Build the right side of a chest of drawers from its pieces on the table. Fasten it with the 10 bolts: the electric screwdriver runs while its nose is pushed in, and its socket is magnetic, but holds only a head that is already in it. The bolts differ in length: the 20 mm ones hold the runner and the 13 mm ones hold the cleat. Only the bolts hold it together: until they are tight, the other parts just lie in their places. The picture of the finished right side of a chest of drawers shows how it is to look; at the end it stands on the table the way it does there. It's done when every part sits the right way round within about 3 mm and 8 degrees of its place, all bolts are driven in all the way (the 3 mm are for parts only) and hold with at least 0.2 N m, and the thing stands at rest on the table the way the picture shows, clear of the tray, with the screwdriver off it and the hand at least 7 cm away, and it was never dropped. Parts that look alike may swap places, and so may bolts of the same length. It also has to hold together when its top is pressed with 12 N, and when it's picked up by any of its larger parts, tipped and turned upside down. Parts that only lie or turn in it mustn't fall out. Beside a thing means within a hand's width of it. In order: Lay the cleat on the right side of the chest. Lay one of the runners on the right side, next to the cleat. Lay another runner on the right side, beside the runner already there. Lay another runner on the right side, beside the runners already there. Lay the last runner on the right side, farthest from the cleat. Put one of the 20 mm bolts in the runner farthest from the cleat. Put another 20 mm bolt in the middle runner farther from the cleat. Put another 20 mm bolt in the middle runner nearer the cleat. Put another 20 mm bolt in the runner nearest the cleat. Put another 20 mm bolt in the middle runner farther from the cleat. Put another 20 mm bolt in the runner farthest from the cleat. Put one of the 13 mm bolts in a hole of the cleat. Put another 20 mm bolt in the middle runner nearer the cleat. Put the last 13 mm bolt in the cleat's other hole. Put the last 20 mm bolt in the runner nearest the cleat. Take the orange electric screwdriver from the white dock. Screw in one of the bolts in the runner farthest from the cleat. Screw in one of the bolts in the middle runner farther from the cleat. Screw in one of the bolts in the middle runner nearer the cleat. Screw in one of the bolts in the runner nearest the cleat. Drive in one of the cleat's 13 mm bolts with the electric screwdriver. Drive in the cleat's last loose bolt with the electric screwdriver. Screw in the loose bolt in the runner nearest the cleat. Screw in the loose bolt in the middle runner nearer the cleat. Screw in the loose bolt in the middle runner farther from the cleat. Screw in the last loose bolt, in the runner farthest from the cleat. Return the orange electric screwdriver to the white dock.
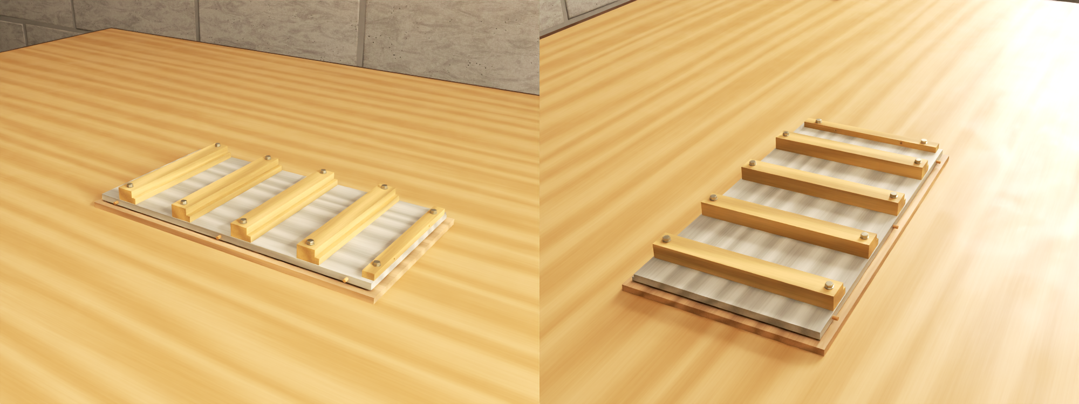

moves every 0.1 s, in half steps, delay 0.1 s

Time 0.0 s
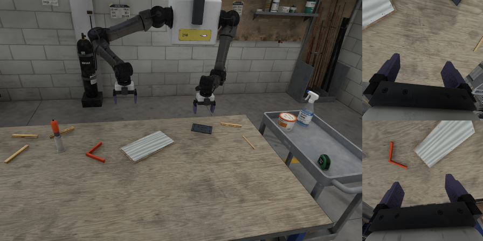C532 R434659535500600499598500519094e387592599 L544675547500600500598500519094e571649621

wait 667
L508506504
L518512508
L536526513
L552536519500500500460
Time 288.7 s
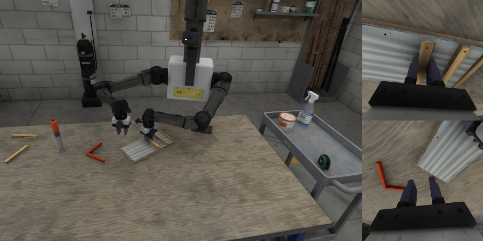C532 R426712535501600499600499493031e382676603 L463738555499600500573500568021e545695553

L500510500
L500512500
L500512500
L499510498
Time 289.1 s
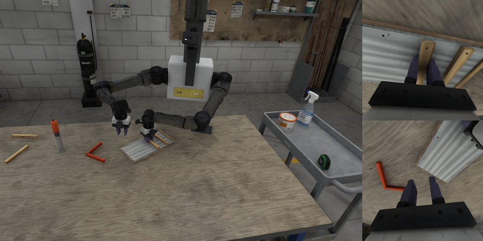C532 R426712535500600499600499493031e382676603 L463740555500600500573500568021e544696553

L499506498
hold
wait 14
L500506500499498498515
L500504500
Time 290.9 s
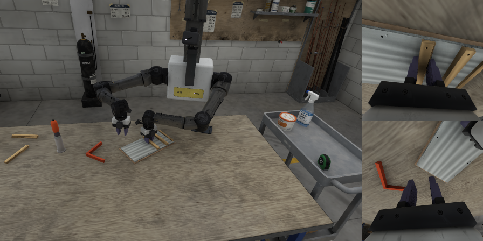C532 R426712535501600499600499493031e382676603 L463740555500600500573500568021e544696553

L500504500500500500518
L499504498500500500500
L497502497
L496494495
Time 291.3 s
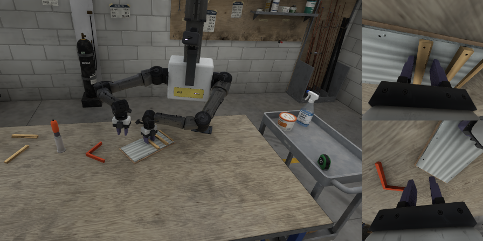C532 R426712535501600499600499493031e382676603 L463740555500600500573500568039e544696553

L497486497
L495470506
L491460513
L487462512
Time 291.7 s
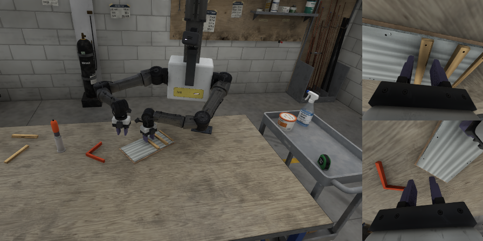C532 R426712535501600499600499493031e382676603 L462735556500600500573500568039e543694553

L488472510
L493486506
hold
hold
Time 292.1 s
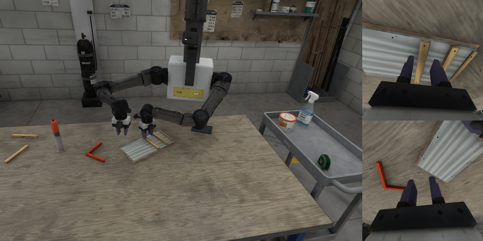C532 R426712535501600499600499493031e382676603 L460731557500600500573500568039e541692553

hold
L500500500
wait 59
E497500
E482500
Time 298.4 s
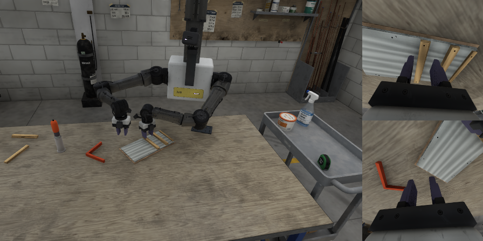C532 R426712535501600499600499493031e382676603 L460731558501600500573500568039e541692553

E454500
E420500
E388500
E366500
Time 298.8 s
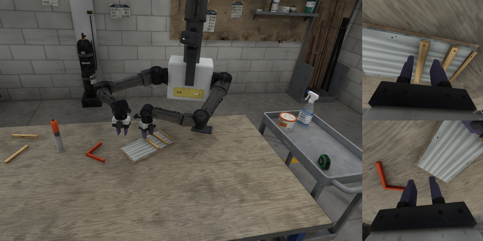C532 R426712535501600499600499493031e382676603 L460731558500600500573500568039e541692553

E356500
E358500
E374500
E401500
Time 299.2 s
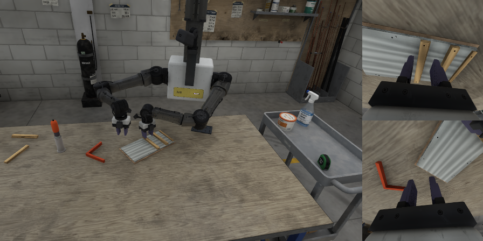C532 R426712535501600499600499493031e382676603 L460731558500600500573500568039e541692553

E437500
hold
hold
hold
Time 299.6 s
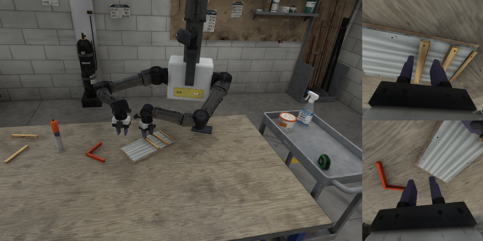C532 R426712535501600499600499493031e382676603 L460731558500600500573500568039e541692553

hold
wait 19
R496500501500500502500 L504500499
R485500503499498506500 L513498496
R468502506498498510500 L530496494
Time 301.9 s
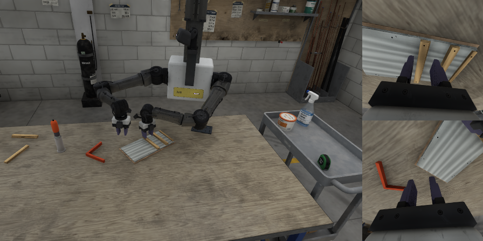C532 R425712535499600499600501493031e381676603 L461731557500600500573500568039e542692552

R444506507497496516500 L551492489e550500475
R420508511498494522524 L572490483
R403508516497492526500 L588488478
R395508516494492529540 L596488478
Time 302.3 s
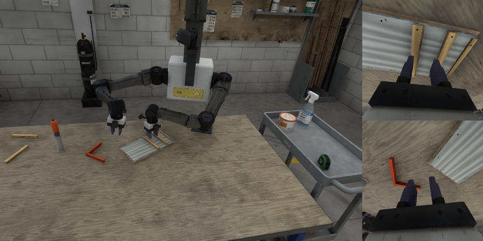C532 R412713537487599497599513497031e378673611 L473729555500600500573500568039e556693547

R391508518494492531540 L600488477
R391508518494490531540 L603488475e600496479
R391506516494490531540 L603488475
R391506516496492532540 L603486475e603470483
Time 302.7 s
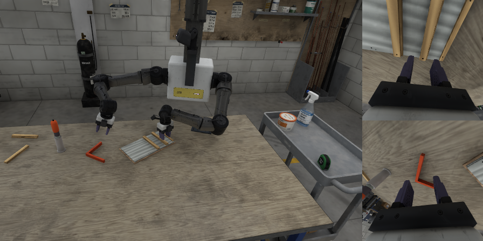C532 R388715540465593491594535502056e375669622 L494727550500600500573500568039e577693542

R391506518496492532534 L603486475e606460488
R389506517494492531500 L603486475
R391508518494492531500 L600490477
R391508518494492531500 L598490476
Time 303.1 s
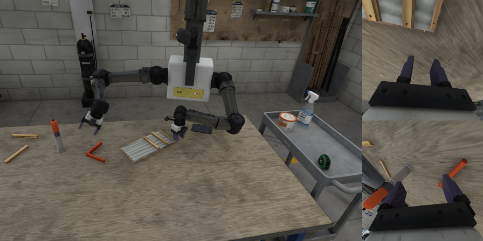C532 R365716544446583486583555506092e374665630 L516724544500600500573500568039e599687542

R391506516494490531500 L598488476
R391504514494490531500 L600486477500500500500e599478523
R393504516494492531500 L600486477
R393504518494492531500 L600486477
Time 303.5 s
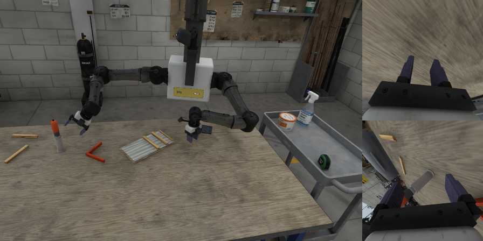C532 R342717547430568479568573509094e373663636 L537721539500600500573500568039e621684547

R393504518494490529500 L598488476
R391504516494490529500 L598490476
R393506516494492531500 L598488476
R395508514494492531500 L600488477
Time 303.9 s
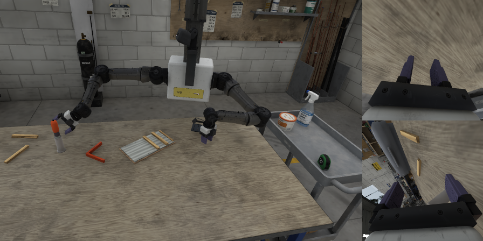C532 R319718551418550471549587510094e373663637 L558719534500600500573500568039e639680557

R395506514494492531500 L600488477
R397504515494492529500 L600488477e567472556
R402508512495492526500 L600488477
R411510509496492522500 L600488477
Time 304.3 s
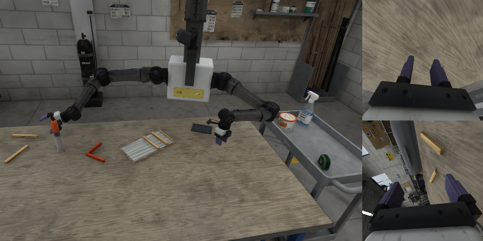C532 R296719555411529465528596509094e374669632 L580716529500600500573500568039e653674569

R426516504495494515500 L600488477
R445516502496498509500e511540453 L598488476500500500500
R466514497 L588490478
R483506495 L573490481
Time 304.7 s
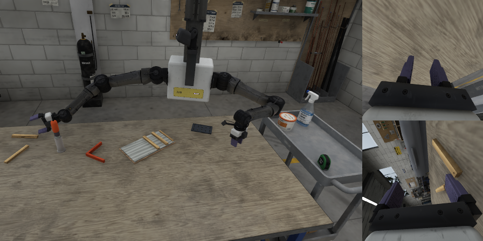C532 R282722556410520461518598509094e376677623 L601713524500600500573500568039e662671580

R493504497 L551494487
L532496494
hold
L502500498
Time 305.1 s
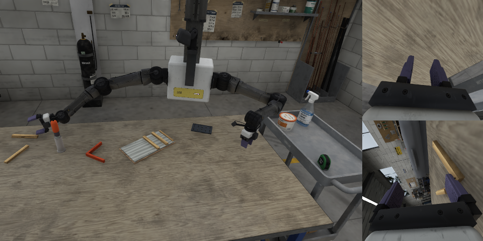C532 R280722555410520461518598508094e377678622 L611712522500600500573500568039e665670583

hold
L500500500
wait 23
R498502500
R494504499
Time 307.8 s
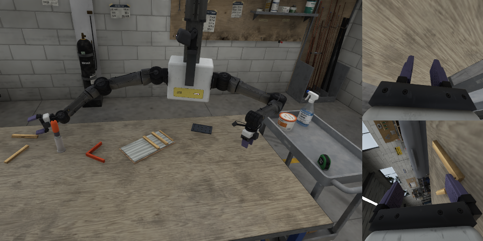C532 R280722555410520462518598508094e377679622 L611712522500600500573500568039e665670583

R491508496
R487512493
R487514493
R493514497
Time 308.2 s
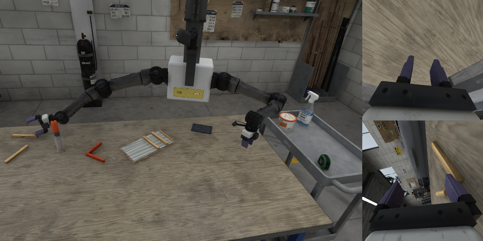C532 R278724554410520461518598508094e379683616 L611712522500600500573500568039e665670583

R496512499
R498510502
hold
hold
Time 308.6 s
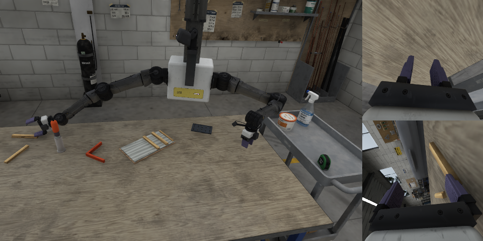C532 R277726554410520462518598508093e380685614 L611712522500600500573500568039e665670583

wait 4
R502504498
R508504500
R518506503
R531506506
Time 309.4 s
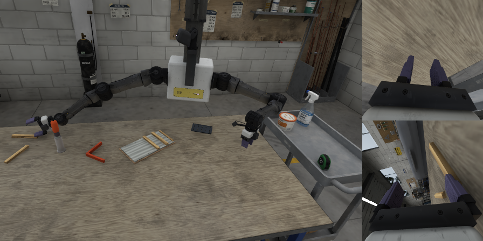C532 R278726554410519462518598508093e379684617 L610712522500600500573500568039e665670583

R543506508
R549508509
R551510510
R551510508
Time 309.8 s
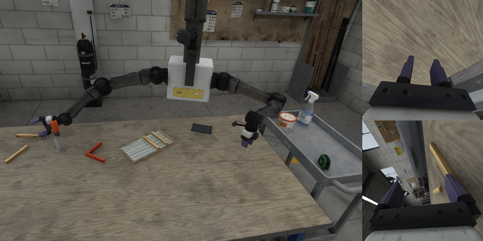C532 R286726556409519462517598507093e376677626 L610712522500600500573500568039e665670583

R553510508
R555512509500498498500
R555512509
R555512509
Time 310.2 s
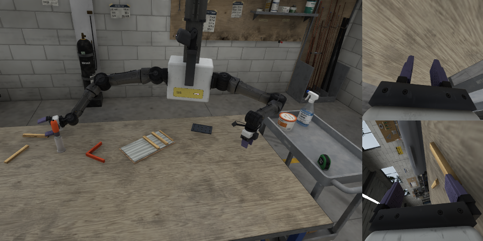C532 R295726558409517461516598507093e374672632 L610712522500600500573500568039e665670583

R553510510
R553512510
R555512511
R557512509
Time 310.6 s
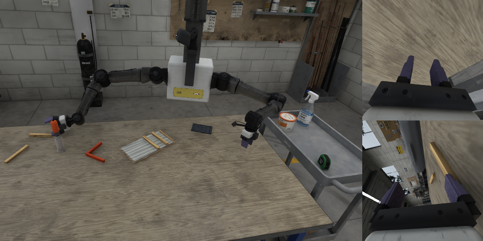C532 R305726560409517461516599507093e374668636 L610712522500600500573500568039e665670583

R557512509
R555512511
R555512511
R557512511
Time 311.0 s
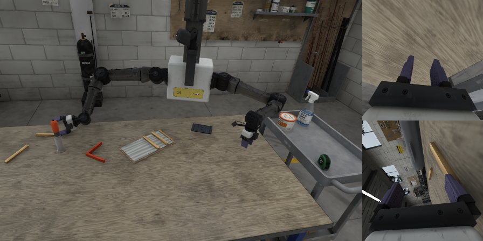C532 R315726561409517461516599507093e373665639 L610712522500600500573500568039e665670583

R557512511
R557512511
R557512511
R557512511
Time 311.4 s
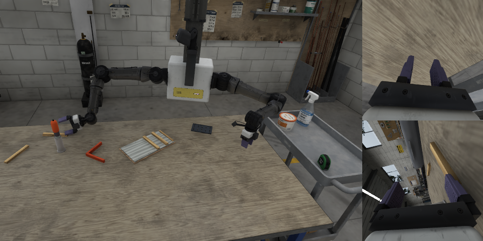C532 R325726563409517461516599507093e373663640 L610712522500600500573500568039e665670583

R555512513
R555512513
R557512511
R551512510
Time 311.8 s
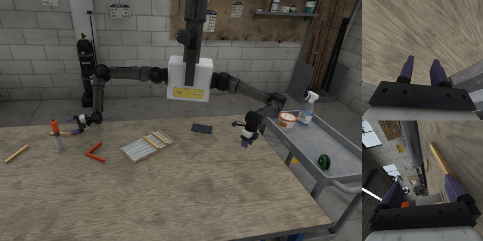C532 R334726565409517461516599507093e373662641 L610712522500600500573500568039e665670583

R541512508
R527512507
hold
hold
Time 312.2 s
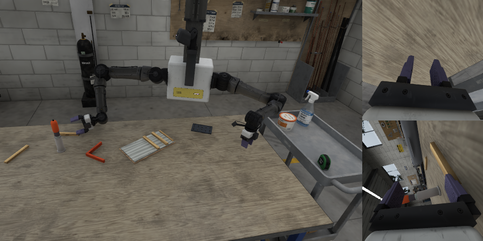C532 R340726566409517461515599506092e373662641 L610712522500600500573500568039e665670583

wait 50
R511506504
R511498504
R507486503500504492500
R498472502496512489460
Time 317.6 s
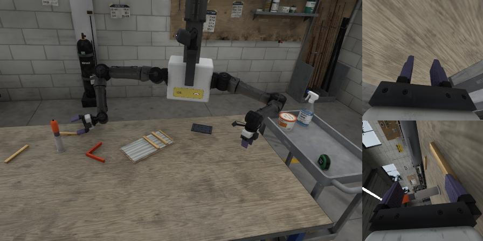C532 R341726566410519461517598507094e373660642 L611712522500600500573500568039e665670583

R492470500488524479460
R491482502479536470460
R491498504475548461500
R491510504470554454460
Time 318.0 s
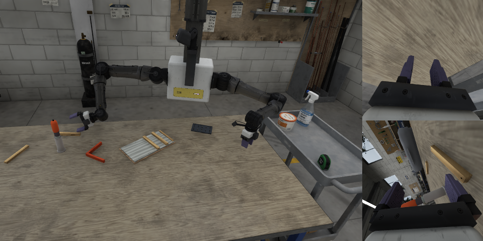C532 R339721567408531477534594491084e373659642 L611712522500600500573500568039e665670583

R491512502469558451467
R493512503469560451500
R495514503469560449500
R498514502469558449500
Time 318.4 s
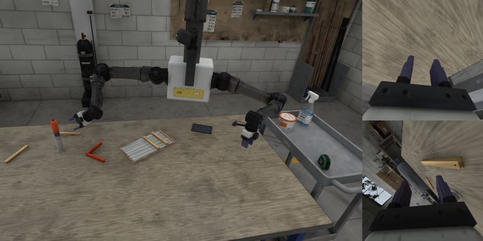C532 R338724568421561504552571452048e373661639 L611712522500600500573500568039e665670583

R496512499469558449500
R496512497469560449500
R498512498467560451500
R501510496467558451500
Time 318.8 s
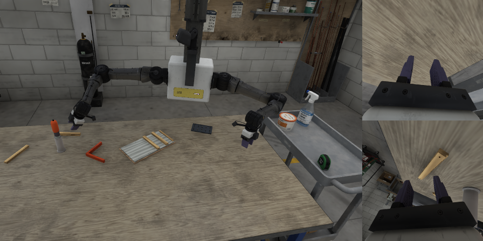C532 R337727567454587515543536417047e373662637 L611712522500600500573500568039e665670583

R499510496470556454500
R499514494472552456500
R499518494476542465500
R499522496483530474500
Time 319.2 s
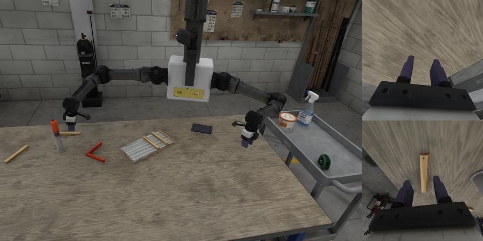C532 R337729566489599505513506401047e373663636 L611712522500600500573500568039e665670583

R500522498491516484500
R502520498497506493500
R502512498
R500506500
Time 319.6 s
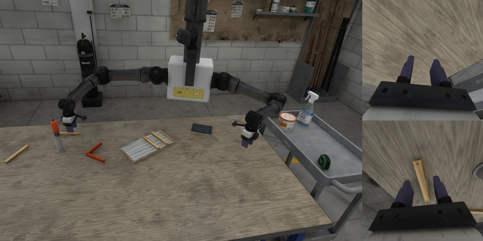C532 R337734566500600500502500400047e373665635 L611712522500600500573500568039e665670583

hold
hold
hold
hold
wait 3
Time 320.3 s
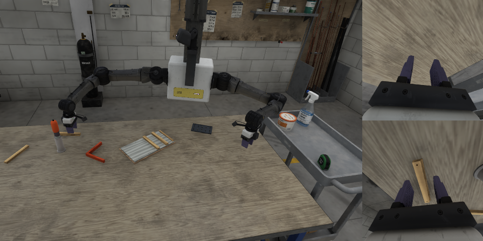C532 R337734566499600500503500400047e373665635 L611712522500600500573500568039e665670583

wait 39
R498504502
R494508501
R489516502
R487522502
R489528502500498500500
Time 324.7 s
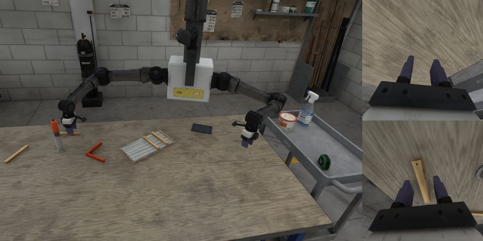C532 R335736566499600500503500400047e374666633 L611712522500600500573500568039e665670583

R491530502
R494526501
R496520499
R498514500
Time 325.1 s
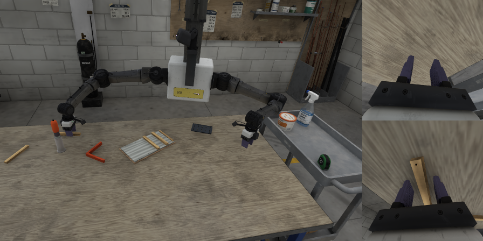C532 R333742566499600500503500400047e374669631 L611712522500600500573500568039e665670583

R500510500
hold
hold
R500500500500500500460
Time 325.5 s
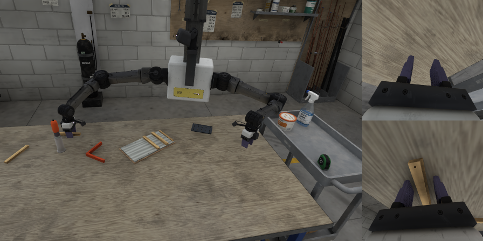C532 R333744566499600500503500400047e374670631 L611712522500600500573500568039e665670583

R500500500500500500460
R500500500500500500460
hold
R500500500500500500460
hold
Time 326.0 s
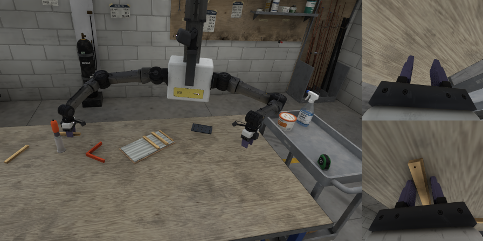C532 R333744566499600500503500400026e374670631 L611712522500600500573500568039e665670583

hold
hold
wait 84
R500494500
R500486500
